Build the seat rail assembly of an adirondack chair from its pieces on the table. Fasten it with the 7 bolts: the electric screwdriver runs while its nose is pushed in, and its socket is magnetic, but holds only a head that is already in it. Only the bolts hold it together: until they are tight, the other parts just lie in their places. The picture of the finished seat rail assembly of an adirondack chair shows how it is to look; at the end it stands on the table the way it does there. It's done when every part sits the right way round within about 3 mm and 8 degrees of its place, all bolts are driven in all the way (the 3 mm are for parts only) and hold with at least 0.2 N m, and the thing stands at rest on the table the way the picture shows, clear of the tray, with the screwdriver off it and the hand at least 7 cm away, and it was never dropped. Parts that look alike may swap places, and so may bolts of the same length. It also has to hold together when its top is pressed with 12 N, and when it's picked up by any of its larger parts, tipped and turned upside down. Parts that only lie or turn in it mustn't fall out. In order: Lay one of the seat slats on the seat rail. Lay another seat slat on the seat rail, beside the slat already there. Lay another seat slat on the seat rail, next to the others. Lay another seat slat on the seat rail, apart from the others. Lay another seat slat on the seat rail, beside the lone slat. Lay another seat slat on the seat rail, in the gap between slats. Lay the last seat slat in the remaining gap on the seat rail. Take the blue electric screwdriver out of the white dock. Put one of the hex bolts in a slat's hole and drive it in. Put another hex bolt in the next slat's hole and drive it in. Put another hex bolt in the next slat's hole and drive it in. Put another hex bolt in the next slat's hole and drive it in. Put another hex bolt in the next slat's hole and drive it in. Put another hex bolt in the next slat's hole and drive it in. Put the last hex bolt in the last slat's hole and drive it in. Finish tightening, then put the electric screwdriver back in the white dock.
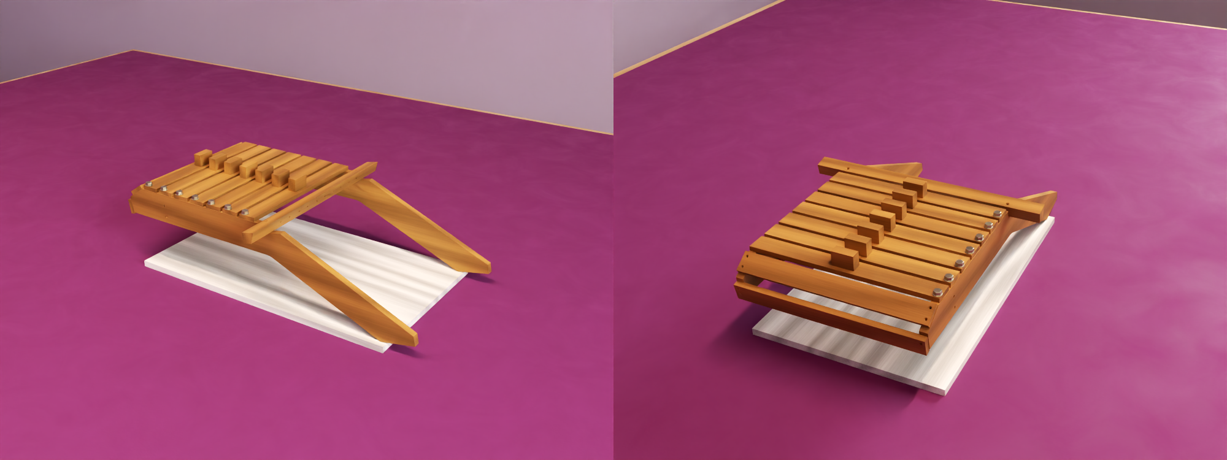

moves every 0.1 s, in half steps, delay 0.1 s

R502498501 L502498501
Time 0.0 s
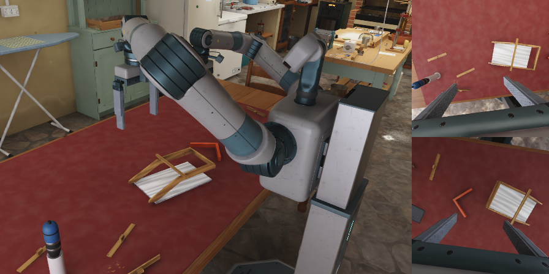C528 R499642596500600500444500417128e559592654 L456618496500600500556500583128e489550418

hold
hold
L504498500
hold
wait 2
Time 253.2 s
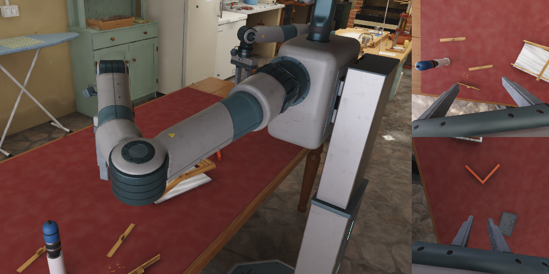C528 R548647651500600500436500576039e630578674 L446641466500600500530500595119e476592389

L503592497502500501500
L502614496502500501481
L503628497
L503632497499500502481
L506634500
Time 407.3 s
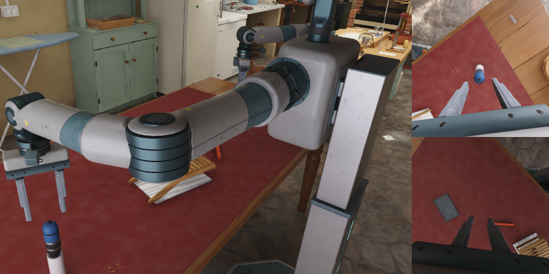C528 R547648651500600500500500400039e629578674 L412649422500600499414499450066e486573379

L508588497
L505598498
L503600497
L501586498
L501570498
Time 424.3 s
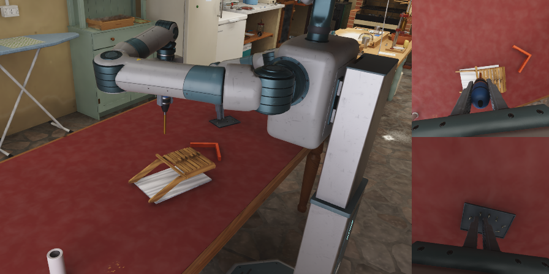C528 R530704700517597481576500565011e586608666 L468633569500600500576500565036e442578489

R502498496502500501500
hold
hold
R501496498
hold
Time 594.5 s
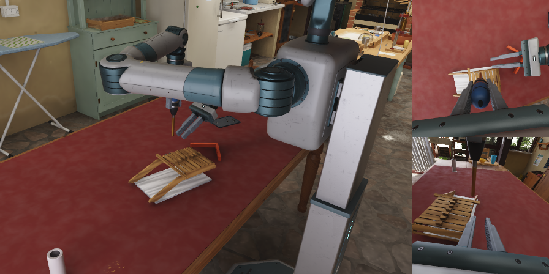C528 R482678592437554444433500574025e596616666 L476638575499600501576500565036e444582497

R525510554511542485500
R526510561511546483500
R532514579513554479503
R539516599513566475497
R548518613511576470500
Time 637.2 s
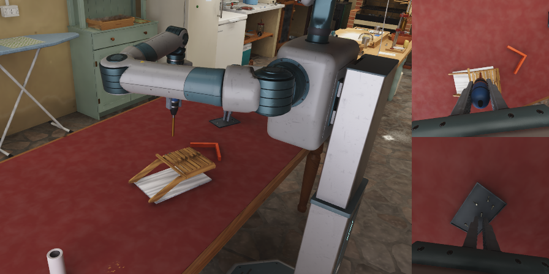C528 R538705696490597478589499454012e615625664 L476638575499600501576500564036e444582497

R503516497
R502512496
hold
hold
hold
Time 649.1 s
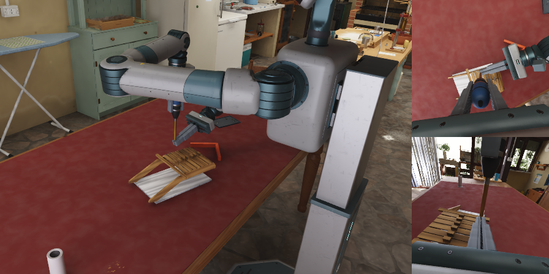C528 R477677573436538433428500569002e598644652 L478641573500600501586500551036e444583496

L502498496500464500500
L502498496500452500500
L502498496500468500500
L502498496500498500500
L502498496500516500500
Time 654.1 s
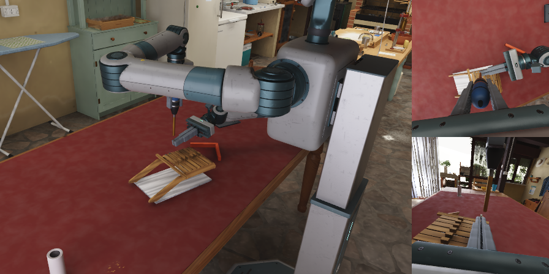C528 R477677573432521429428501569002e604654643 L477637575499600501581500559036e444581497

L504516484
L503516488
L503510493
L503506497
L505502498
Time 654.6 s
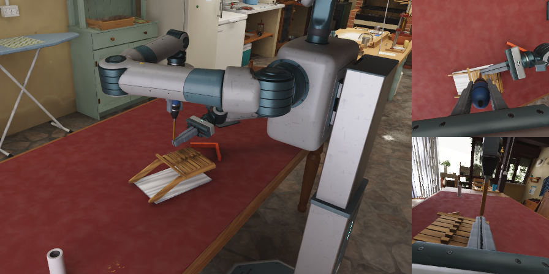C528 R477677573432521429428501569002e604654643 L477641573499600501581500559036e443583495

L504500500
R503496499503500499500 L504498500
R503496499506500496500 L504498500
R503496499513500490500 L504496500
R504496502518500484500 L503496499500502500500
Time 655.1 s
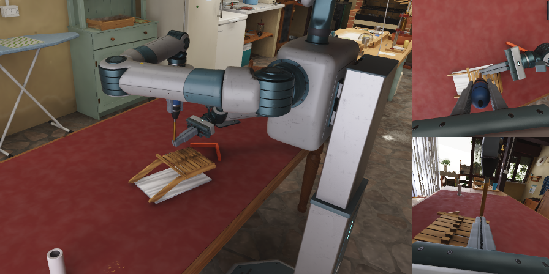C528 R477678573433524430428501569002e604653644 L478641573499600501581500559036e444583496

R506496502522500479500e450412563 L503496499500510500500
R506496502522500479500 L501498498501522498500
R504496502518500484500 L502498496503556499500
L502498496501590498500
L503498497500620500500
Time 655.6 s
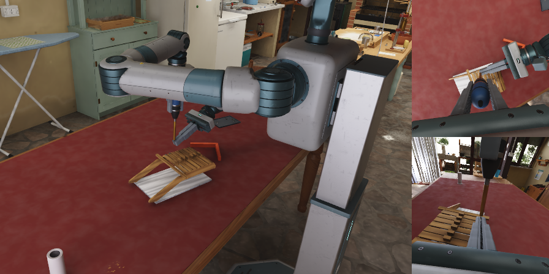C528 R478678574437542435428500570002e596638655 L478641573499600501590500543036e444583496

L503498497500636500500
L503498497500644500500
L502498496500642500500
L502498496500604500500
L502498496500548500500
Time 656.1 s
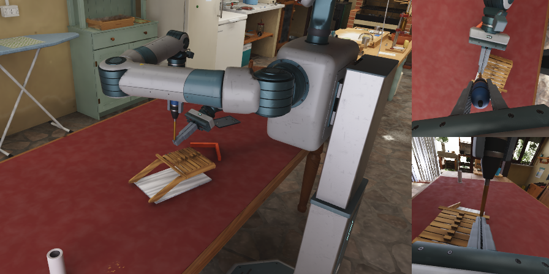C528 R478678574437543435428500570001e595637656 L478641573500600501588500452036e443584495

R503496499 L503500497498478499500e501498503
L503500499498420499500
R503496499499500502500 L501500498498380499500
L501500498498362499500
L499498497500356500500e500502504
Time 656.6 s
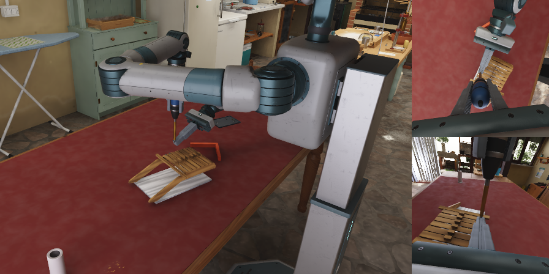C528 R478678573437543435428500570000e595636655 L478641573501600501598500482036e443584495

Re494502504 L500498496499356502500
L500498496499386502500
L500496496497430501500
L503496499500470500500
hold
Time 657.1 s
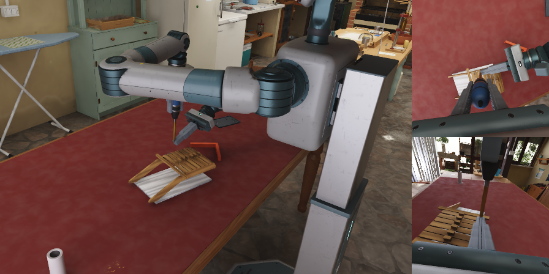C528 R478677574437542435428500569000e595636656 L478642573499600501582500557036e444583496

L501496498
hold
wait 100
R502498496501500498525
hold
hold
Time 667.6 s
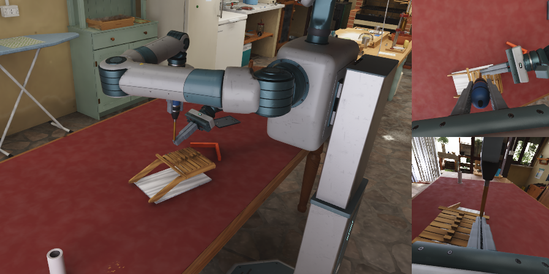C528 R478677574437542435428500570003e595636656 L478642573499600501581500559036e443584495

hold
R500498496
R495506491499500502500
R487514484
R484522482 L501508498500498500500
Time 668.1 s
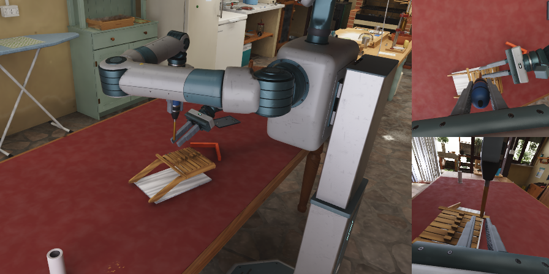C528 R478678573437543435428501569027e595636656 L478642573499600501581500559036e443584495

R484528482499500502500 L503522497500496500500
R490530487499500502500 L503536499500492500500
R495528491 L503542499500492500500
R500518494 L503542499500492500500
L501536498500492500500
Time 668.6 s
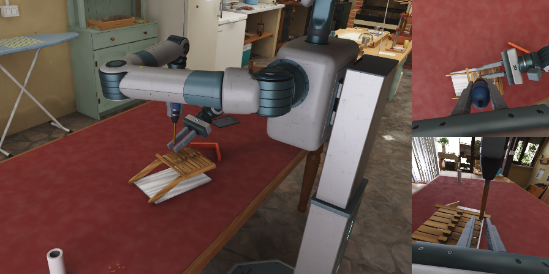C528 R475683571437541434428500569027e592641652 L478647573499600501579500562036e444587495

L501524498
hold
R501498498
hold
L501496498
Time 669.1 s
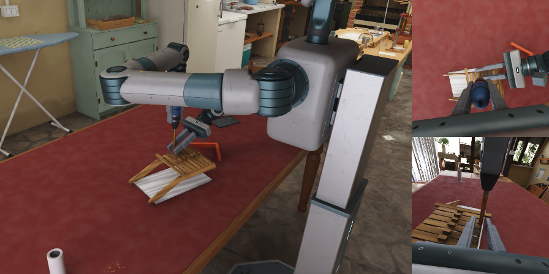C528 R475685570437541434428500569027e592641652 L478652573499600501577500564036e444590495

hold
hold
hold
hold
hold
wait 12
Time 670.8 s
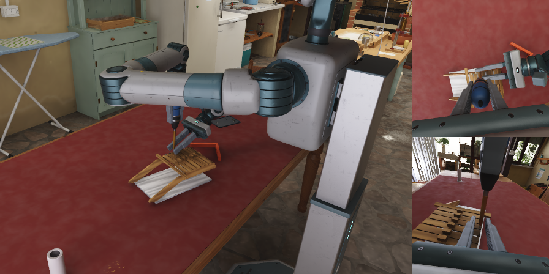C528 R475685570437541434428500569027e592641652 L478652573499600501577500564036e444590495

hold
hold
hold
hold
hold
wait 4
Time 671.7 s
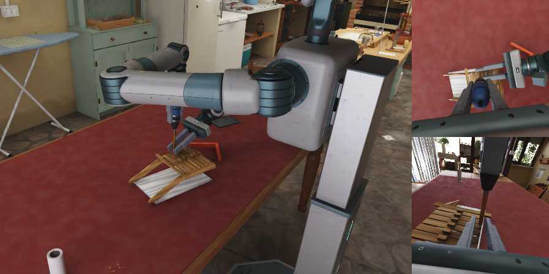C528 R475685570437541434428500569027e592641652 L478652573499600501577500564036e444590495

hold
hold
hold
hold
hold
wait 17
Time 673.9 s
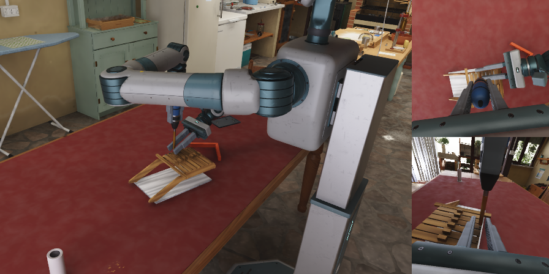C528 R475685570437541434428500569027e592641652 L478652573499600501577500564036e444590495

hold
hold
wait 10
L501500498
L499504497
L499506497
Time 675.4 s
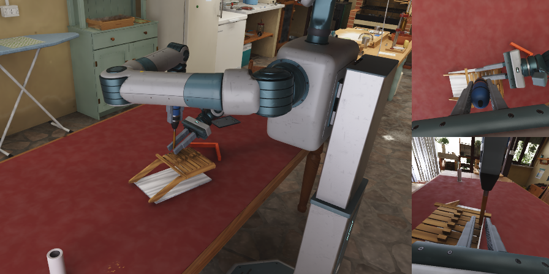C528 R475685570437541434428500569027e592641652 L478652573499600501577500564036e444590495

L498504499
L497500501
hold
hold
L503496499
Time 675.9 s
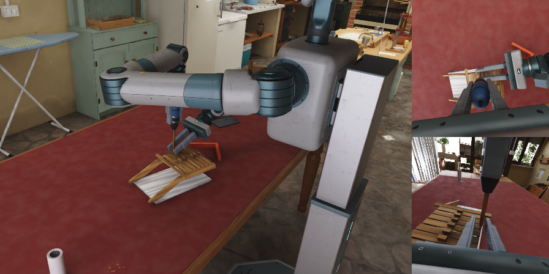C528 R475685570437541434428500569027e592641652 L477653573499600501576500564036e444591495

L505496498
hold
L504496495
L500496494
L496496494
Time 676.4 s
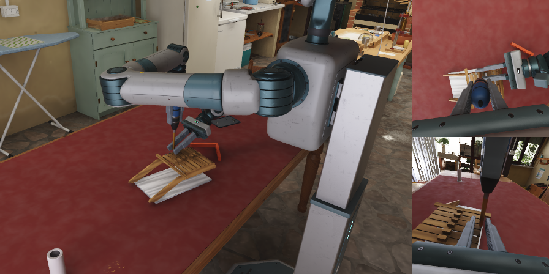C528 R475685570437541434428500569027e592641652 L477653573499600501577500564036e444591495

L495496496
L496498500
L499498502
L503498503
hold
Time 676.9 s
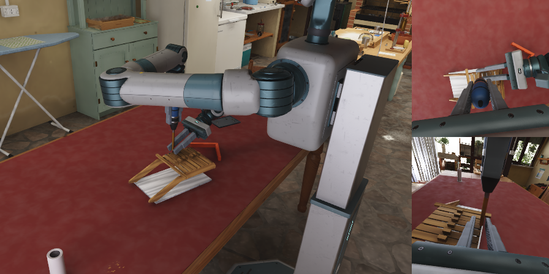C528 R475685570437541434428500569027e592641652 L476654573500600501576500564036e444591495

L507496499
L506498496
L505498493
L500498494
hold
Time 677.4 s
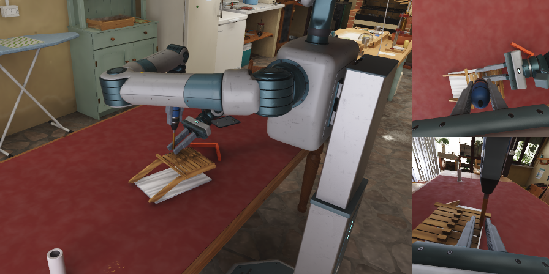C528 R475685570437541434428500569027e592641652 L477654573499600501577500564036e444591495

L499496497
L500496500
hold
hold
hold
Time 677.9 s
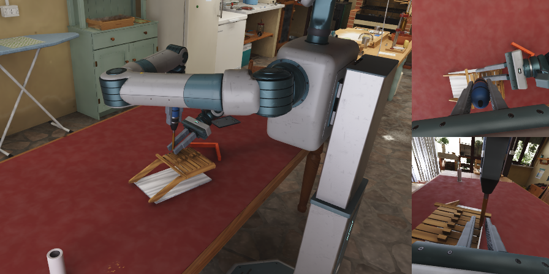C528 R475685570437541434428500569027e592641652 L477654573499600501576500564036e444592495

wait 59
L503498497
L504500495
hold
L502500496
L501500498
hold
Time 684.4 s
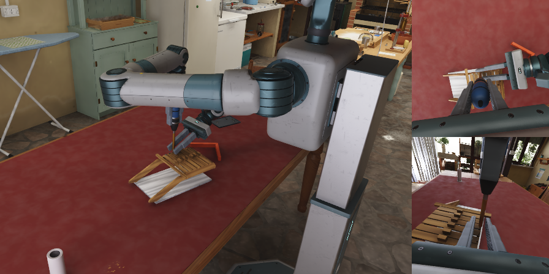C528 R475685570437541434428500569027e592641652 L477654573499600501577500564036e444592495

hold
L503498497
hold
L505498498
L505498498
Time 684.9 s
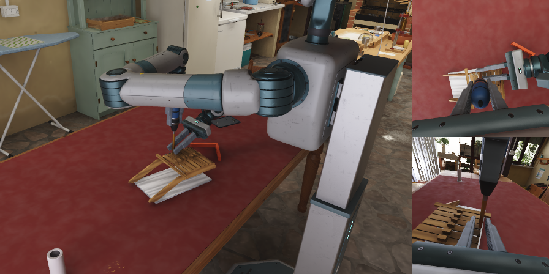C528 R475685570437541434428500569027e592641652 L477655573499600501577500564036e444592495

L506498500
L503498503
L501496503
L497496501
L497496497
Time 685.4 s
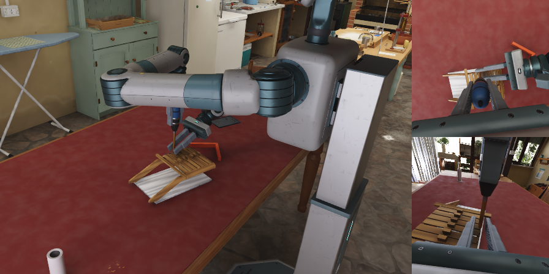C528 R475685570437541434428500569027e592641652 L477655573499600500577501564036e444592496

L498498495
L501498492
L505498493
hold
L504498500
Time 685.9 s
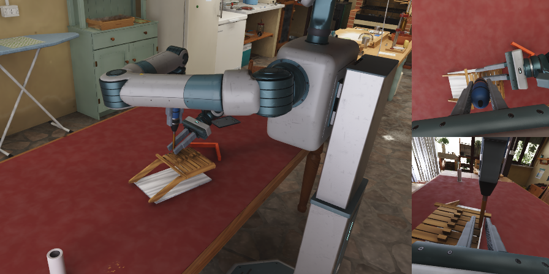C528 R475685570437541434428500569027e592641652 L477655573499600502576500564036e444592494

hold
L502498501
hold
hold
hold
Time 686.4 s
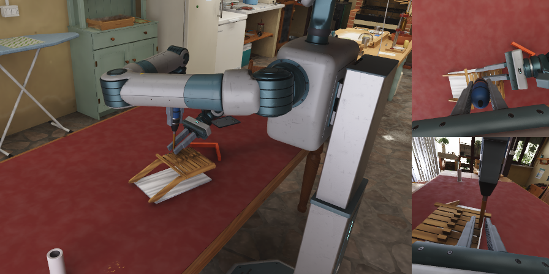C528 R475685570437541434428500569027e592641652 L477655573499600501577500564036e444592495

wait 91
R501502498 L501500498
R501504498 L501502498
R499506497
R499506497 L502504496
L502506496
R501504498500500500500
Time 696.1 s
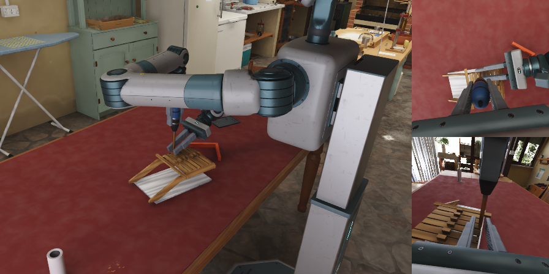C528 R474685570437541434428500569027e592642651 L477655573499600501577500564036e444592495

L503506497
L503506499
L503506499
L503506499
L501506498
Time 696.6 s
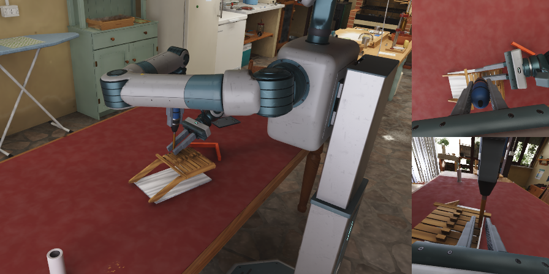C528 R474685570437540434428500569027e592642651 L477656573499600501576500564036e444593495

hold
L501506498
L501506498
L501508498
R503506497
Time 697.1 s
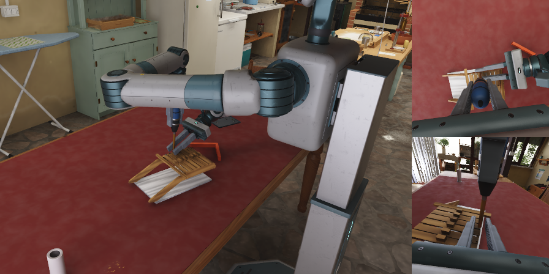C528 R474685570437540434428500569027e592642651 L477656573499600501577500564036e444593495

hold
L503506499
hold
hold
L501508498
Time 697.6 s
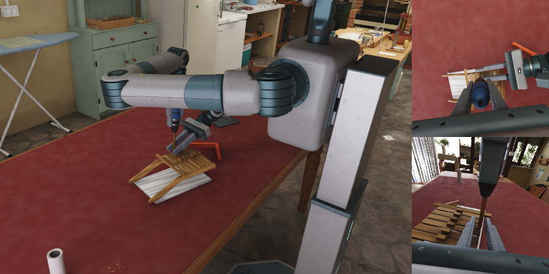C528 R474685570437540434428500569027e592643651 L477656573499600501576500564036e444593495

hold
hold
hold
hold
hold
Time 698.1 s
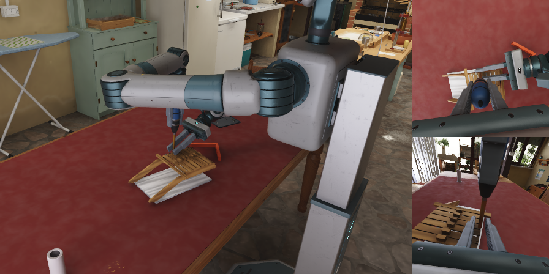C528 R474685570437540434428500569027e592643651 L477656573499600501576500564036e444593495

L501506498
L500506500
hold
L500508500
hold
